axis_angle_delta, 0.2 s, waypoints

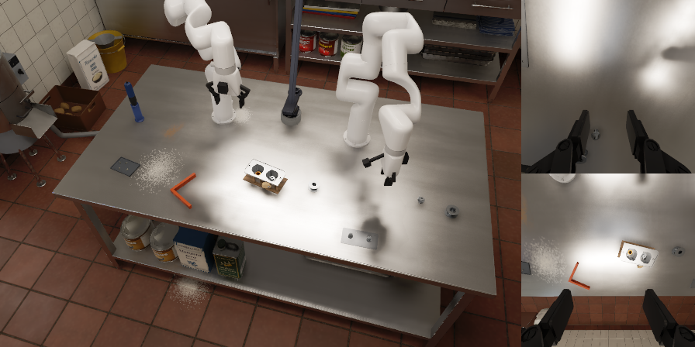R 358 -159 1124, 0 0 -100, 0 100 0, 89. L 378 476 893, 0 0 -100, -95 -30 0, 50. Camera 1519 353 2156, -62 -22 -76, -28 96 -4

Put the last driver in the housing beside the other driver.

left position: -0.4 5.3 -0.8; rotation: 0.14 -0.03 -0.99 3.5
